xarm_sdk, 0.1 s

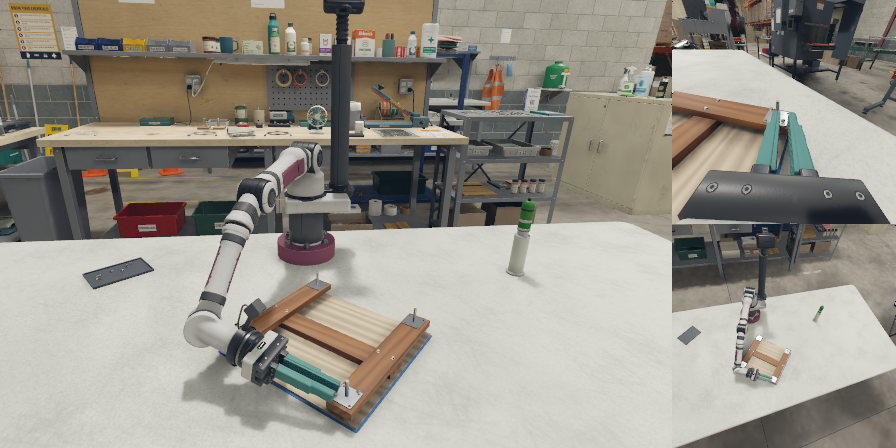R 602 -2 809, 49 85 -20, 86 -51 -3, 11. Camera 1093 -66 1278, -92 13 -36, 13 99 2
arm.set_servo_cartesian([602.5, -2.3, 809.1, -170.7, -78.5, 50.4])
arm.set_gripper_position(116)

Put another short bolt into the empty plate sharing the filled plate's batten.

arm.set_servo_cartesian([602.3, -2.8, 809.6, -170.7, -78.5, 50.4])
